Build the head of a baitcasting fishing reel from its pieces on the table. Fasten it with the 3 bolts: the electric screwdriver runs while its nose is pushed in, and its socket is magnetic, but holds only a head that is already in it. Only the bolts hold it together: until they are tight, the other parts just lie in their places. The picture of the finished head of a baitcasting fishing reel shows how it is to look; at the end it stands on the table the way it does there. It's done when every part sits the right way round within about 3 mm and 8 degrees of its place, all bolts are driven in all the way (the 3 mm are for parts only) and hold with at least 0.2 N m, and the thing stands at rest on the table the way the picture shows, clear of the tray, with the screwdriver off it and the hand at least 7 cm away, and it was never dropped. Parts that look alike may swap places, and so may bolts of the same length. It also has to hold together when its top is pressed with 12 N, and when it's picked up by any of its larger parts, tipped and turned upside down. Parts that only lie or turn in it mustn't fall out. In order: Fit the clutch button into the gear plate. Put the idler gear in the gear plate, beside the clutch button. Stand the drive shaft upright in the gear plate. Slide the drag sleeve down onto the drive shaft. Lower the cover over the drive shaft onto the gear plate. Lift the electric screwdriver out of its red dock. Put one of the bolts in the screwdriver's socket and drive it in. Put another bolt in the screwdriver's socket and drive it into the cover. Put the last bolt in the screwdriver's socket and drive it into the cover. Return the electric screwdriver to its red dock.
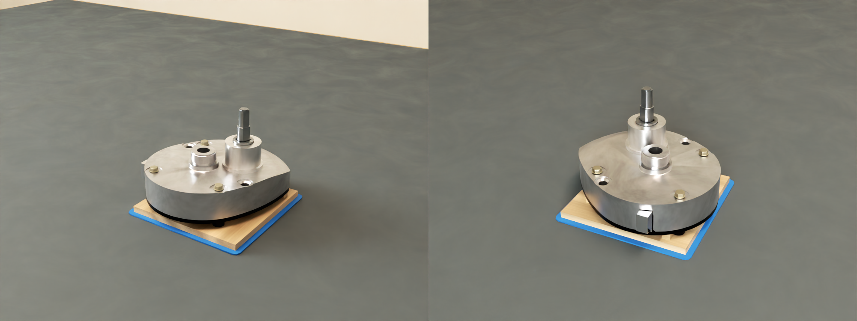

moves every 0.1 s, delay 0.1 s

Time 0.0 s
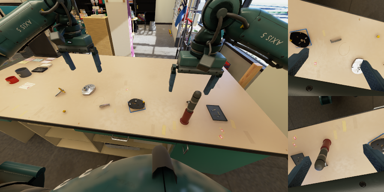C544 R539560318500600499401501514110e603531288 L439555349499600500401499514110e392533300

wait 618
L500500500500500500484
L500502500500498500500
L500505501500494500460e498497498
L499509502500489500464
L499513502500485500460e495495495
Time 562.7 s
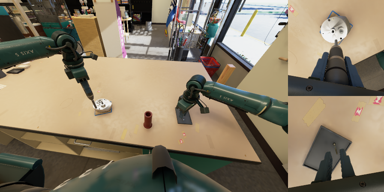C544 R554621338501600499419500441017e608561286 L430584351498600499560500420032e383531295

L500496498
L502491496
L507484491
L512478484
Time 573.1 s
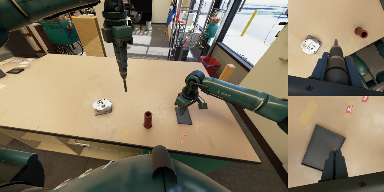C544 R550617338497600491415493448002e606560288 L479549348499600499560500420032e416511313

R476492500483517507500 L500497500
R474490501482518508500
R473489501481519509500 L500498500
R471489502481519509500
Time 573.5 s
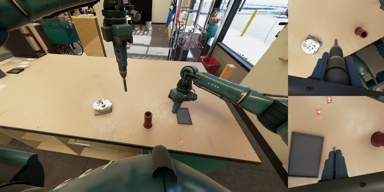C544 R540613338481593469407472475002e597562294 L479549348499600499560500420032e416510313

R471489502481520509500
R471489503481520508500
R471488504481519508500
R471487505481519509500
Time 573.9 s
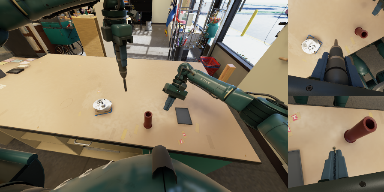C544 R527609339458578453410459513002e588564298 L479549349499600499560500420032e416510313

R471487505481520509500
R471488505481520509500 L500499500
R471488505481519509500
R472488506481519508500
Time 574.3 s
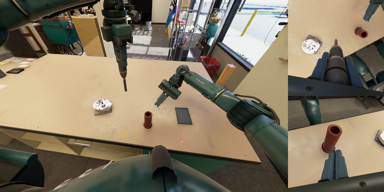C544 R514603342434556450425457550002e580568300 L479549349499600499560500420032e416510313

R472488506481520508500
R472488507481520509500
R473488507481520509500
R473488508481520509500
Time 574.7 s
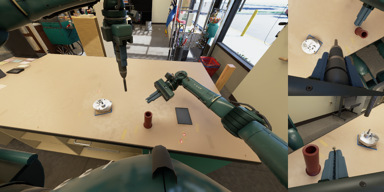C544 R502598345415533459449468580002e578574298 L479549349499600499560500420032e416511313

R473488509482519508500
R474489509482518508500
R474490508484517508500
R476493506487514506500
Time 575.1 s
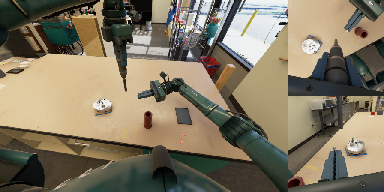C544 R491593349403513478477488597002e578582294 L478549349499600499560500420032e416511313

R479495504490510504500
R482498502494506503500
R486500500498503502500
R490501499499502500500
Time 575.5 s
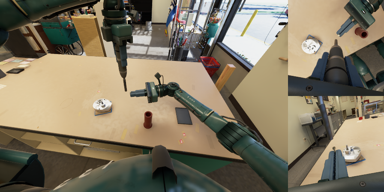C544 R482591350401505490490500599002e576586291 L479549349499600499560500420032e416511313

R494501499
hold
hold
hold
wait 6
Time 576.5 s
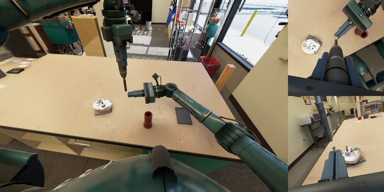C544 R480591350401505491491500600002e575587291 L479549349499600499560500420032e416510313

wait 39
L501500500
L502501501
L502503502
L502503502
L503502502
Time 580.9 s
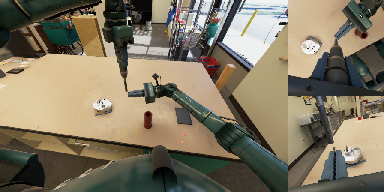C544 R480591350401505491491500600002e575587291 L479550349499600499560500420032e416511313

L503502502
L502502501
L501502500
L501502500
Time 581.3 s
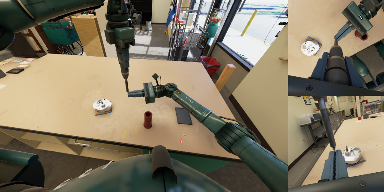C544 R480591350401505491491500600002e575587291 L480551350499600499560500420032e417511314

L501502500
L500502500
R500499500
R500499500 L500498500
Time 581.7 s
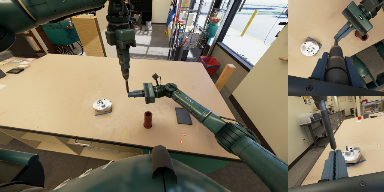C544 R480591350401506491491500600002e575587291 L480552350499600499560500420032e417512314

hold
L500499499
hold
hold
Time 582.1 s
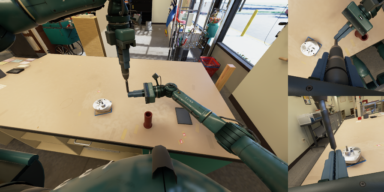C544 R480591350401505491491500600002e575587291 L480552350499600499560500420032e417512314

L500499500
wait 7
L500499499500503500500
L500500500500510500500
L500500500500516500500
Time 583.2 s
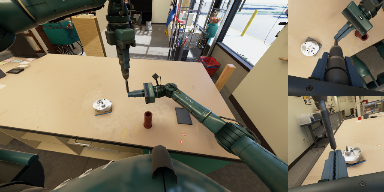C544 R480591350401505491491500600002e575587291 L480552350499600499559500419032e417512314

L500500500499518500500
L500500500500518500500
L500500500500518500500
L500500500500518500500
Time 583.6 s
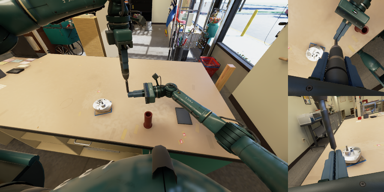C544 R480591350401506491491500600002e575587291 L480552350499600499536500407032e417513314

L500500500500518500500
L500500500500518500500
L500500500500518500500
L500500500500518500500
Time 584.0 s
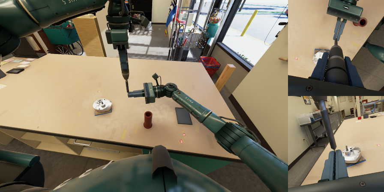C544 R480591350401506491491500600002e575587291 L480552350498600499510499400032e417514315

L500500500500518500500
L500499500500517500500
L500500500500517500500
L500500500500518500500
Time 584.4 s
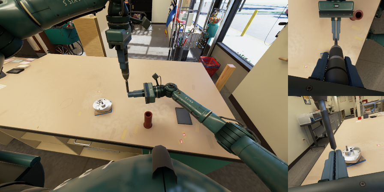C544 R480591350401506491491500600002e575587291 L480552350498600499483499401032e417516316

L500500500500518500500
L500499500500518500500
L500499500501518500500
R500500500500500500490 L500499500501518500500
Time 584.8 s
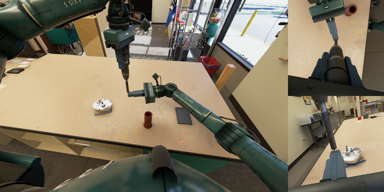C544 R480591350401505491491500600000e575587291 L480552351498600499457499410032e418517316

L500500501500518500500
L500500501500515500500
hold
L500500500501502500500
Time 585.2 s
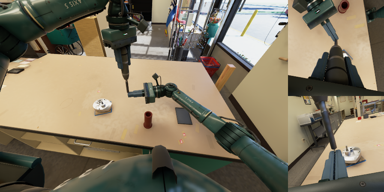C544 R480591350401505491491500600001e575587291 L480552351498600500435499424032e418518316

hold
hold
R500499499500500500504
hold
hold
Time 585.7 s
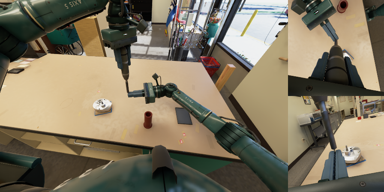C544 R480591350401506492492500600002e575587291 L480552351498600500434499425032e418518316

hold
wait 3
Le503522508
hold
hold
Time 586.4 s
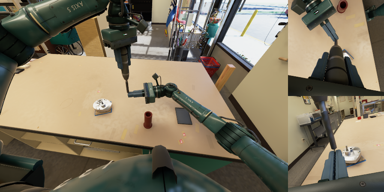C544 R480591350401506492492500600002e575587291 L480552351498600500434499425032e418522318

L500499500
hold
hold
hold
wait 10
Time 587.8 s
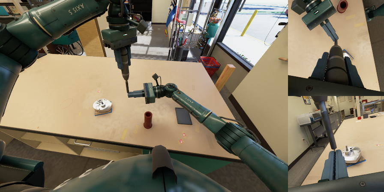C544 R480592350401506492492500600002e575587291 L480553351498600500434499425032e419524319

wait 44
R500500500500500500514
R500500500500500500510
hold
hold
R501500500
R503500500 L499499500
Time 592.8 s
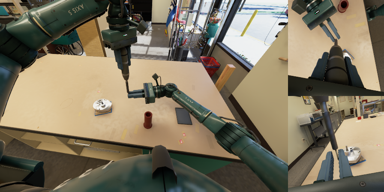C544 R480592350401506492492500600012e575587291 L480553351498600501434499425032e418524319

R505500500 L495498500e495493496
R509500500 L489497501e490488492
R513499500 L482495502e485487490
R517498502 L473495504e480487487
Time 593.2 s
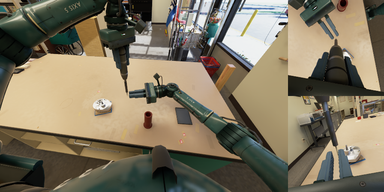C544 R482591350401506492492500600012e576587291 L478552351498600501434499425032e416521317

R520498503 L465496507e476489484
R522499502 L457500511
R522499502 L453504513
R518499502 L452509513
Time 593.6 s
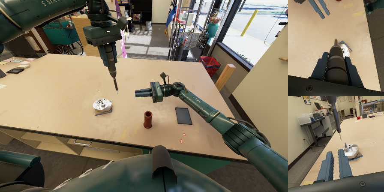C544 R490590351401506492492500600012e581586289 L464551354499600501434499425032e406518311

R513500502 L453513512e475509485
R508500500 L454518510
R505500500 L456521509501500500500
L460525509
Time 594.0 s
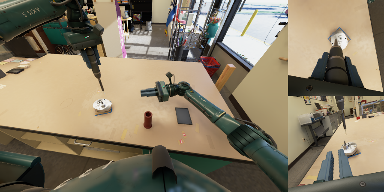C544 R496590351401506492492500600012e584586288 L443557359499600500434499425032e396523305

L465525509
L473524508
L481521505
L489517502
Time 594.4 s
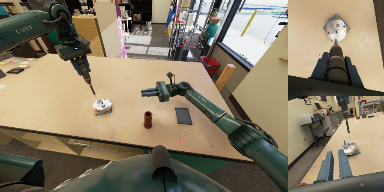C544 R497590352401506492492500600012e585586288 L428568363499600501434500425032e389529301

L494512501
L498507500
L500503500
hold
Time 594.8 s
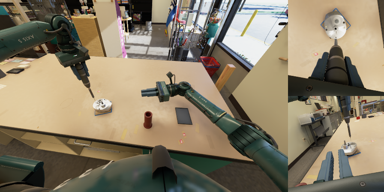C544 R497590352401506492492500600012e585586288 L425574364499600501434500425032e387531300

hold
hold
hold
hold
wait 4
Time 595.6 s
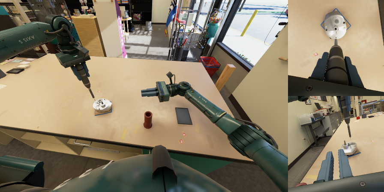C544 R497590352401506492492500600012e585586288 L425575364499600501434500425032e387531300

hold
hold
hold
hold
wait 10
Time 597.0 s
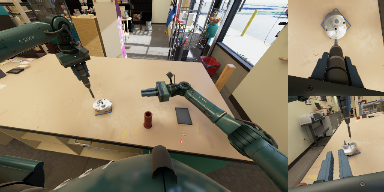C544 R497590352401506492492500600012e585586288 L425575364499600501434500425032e387531300

hold
hold
hold
hold
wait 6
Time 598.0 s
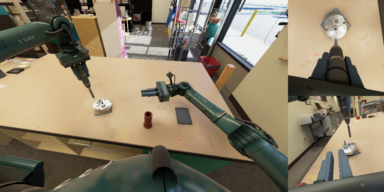C544 R497590352401506492492500600012e585586288 L425575364499600501434500425032e387531300

hold
hold
hold
hold
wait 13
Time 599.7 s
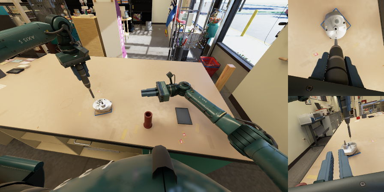C544 R497590352401506492492500600012e585586288 L425575364499600501434500425032e387531300

hold
hold
hold
hold
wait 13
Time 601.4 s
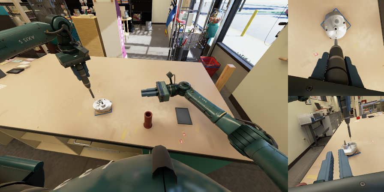C544 R497590352401506492492500600012e585586288 L425575364499600501434500425032e387531300

hold
hold
hold
hold
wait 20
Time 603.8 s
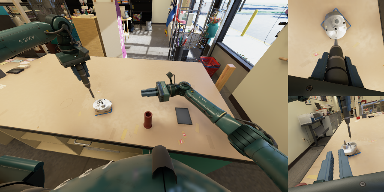C544 R497590352401506492492500600012e585586288 L425575364499600501434500425032e387531300

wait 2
L501500500
L501501499
L502502499
L501503499
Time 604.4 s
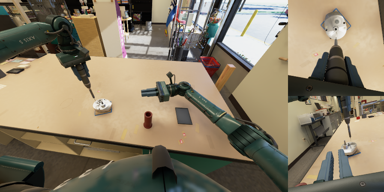C544 R497590352401506492492500600012e585586288 L425575364499600501434500425032e387532300

L501503499
L501502499
L500501499
L500502499
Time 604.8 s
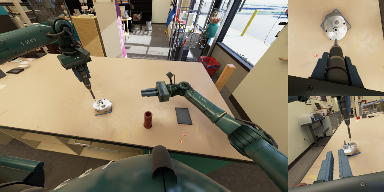C544 R497590352401506492492500600012e585586288 L426577364499600501434500425032e387532300

L500503499
L500503500
L500504500
L500504500
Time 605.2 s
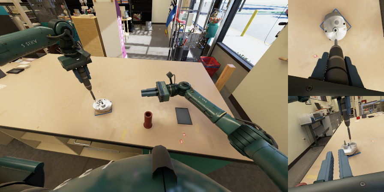C544 R497590352401506492492500600012e585586288 L426578364499600501434500425032e387533300

L500504500
L500504500
L500505499
L500504499
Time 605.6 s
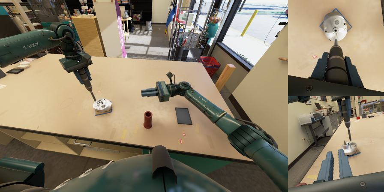C544 R497590352401506492492500600012e585586288 L426581364499600501434500425032e387534300

L500503500
L500502500
L500499500
hold
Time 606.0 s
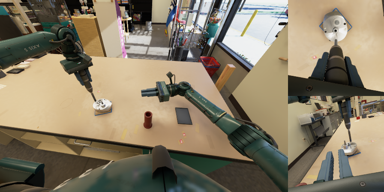C544 R497590352401506492492500600012e584586288 L425582364499600501434500425032e387534299

hold
hold
hold
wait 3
L501501499
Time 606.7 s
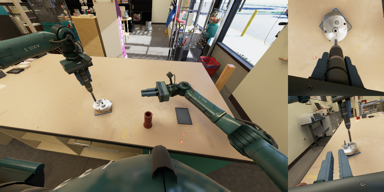C544 R497590352401506492492500600012e584586288 L425582364499600501434500425032e387534299

L501504499
L500506500
L500506500
hold
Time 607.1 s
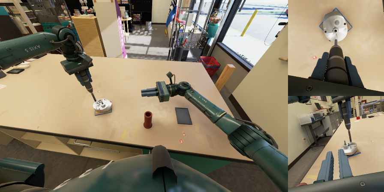C544 R497590352401506492492500600012e584586289 L425583364498600502434500425032e386534300

L500505499
hold
L500506500
L500506500
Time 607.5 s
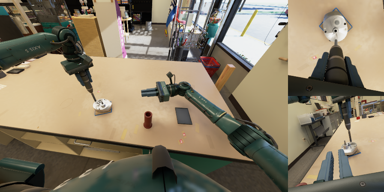C544 R497590352401506492492500600012e584586289 L426583364498600502434500425032e386534300

hold
L500506499
hold
hold
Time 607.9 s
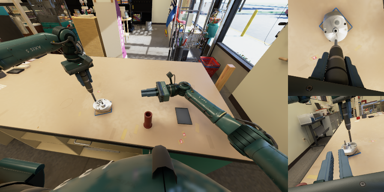C544 R497590352401506492492500600012e584586289 L426583364498600502434500425032e387535300

L500506500
hold
hold
L500506499
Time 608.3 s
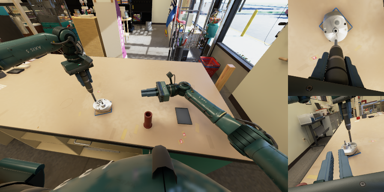C544 R497590352401506492492500600012e584586289 L426583364498600501434500425032e387535300

L500507499
hold
hold
hold
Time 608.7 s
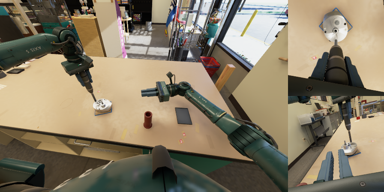C544 R497590352401506492492500600012e584586289 L426583364498600502434500425032e386535300

hold
hold
hold
hold
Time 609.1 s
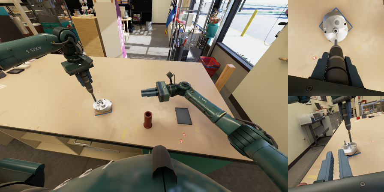C544 R497590352401506492492500600012e584586289 L426584364498600502434500425032e386535300

hold
hold
L500507500
hold
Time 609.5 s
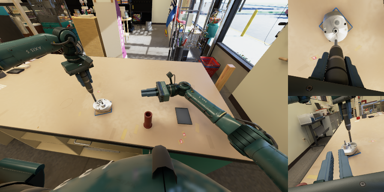C544 R497590352401506492492500600012e584586289 L426584364498600502434500425032e386535300

hold
hold
hold
hold
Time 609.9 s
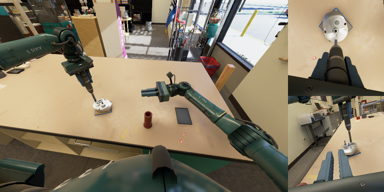C544 R497590352401506492492500600012e584586289 L426584364498600501434500425032e387535300

hold
hold
hold
L500507499
